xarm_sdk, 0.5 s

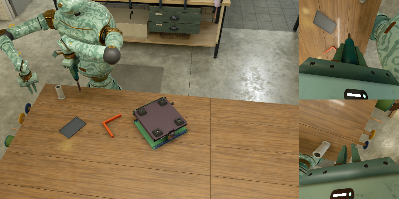R 467 -150 154, 0 1 -100, 79 -62 0, 15. L 328 121 309, 0 0 -100, -98 -22 0, 31. Base. Camera 1185 1129 1385, -59 -34 -73, -48 88 -3
right.set_servo_cartesian([467.0, -149.8, 153.7, -179.8, -0.5, 51.9])
right.set_gripper_position(113)
left.set_servo_cartesian([327.9, 120.7, 309.4, 179.9, -0.1, -77.4])
left.set_gripper_position(242)
base.move(0.0, 0.0, 0.0)

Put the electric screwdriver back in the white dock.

right.set_servo_cartesian([548.0, -143.1, 179.5, -179.8, -0.5, 51.8])
left.set_servo_cartesian([330.5, 30.1, 300.8, 180.0, -0.2, -97.8])
left.set_gripper_position(165)
